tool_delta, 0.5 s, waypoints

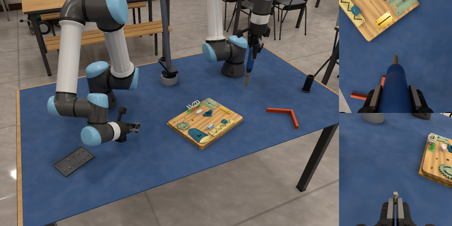R -150 848 958, 50 46 74, 87 -20 -46, 2. L 393 601 1197, 1 100 1, -13 -1 99, 32. Camera 925, 0 63 78, 100 -1 0

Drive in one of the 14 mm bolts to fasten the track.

R529524561478521529498 L623484500500501492468
